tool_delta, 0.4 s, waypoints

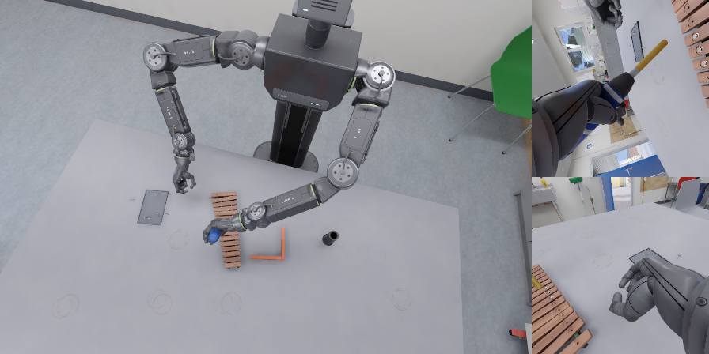R -249 1049 392, 49 73 -48, -80 16 -58, 4, tips 15 28 91, 15 51 92, 5 36 62, -8 34 56, -18 33 50. L -139 978 181, -48 53 -70, 85 8 -52, 0, tips 14 -48 101, 19 -59 104, 4 -34 103, -10 -49 102, -23 -48 91. Base. Camera 1137, 5 92 40, 100 -5 0

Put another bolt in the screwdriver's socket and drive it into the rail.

R470536487483479530499t500500500i500500500m500500500r500500500l500500500 L490449421511479490500t499488494i500503500m501504498l500501500 B500500500
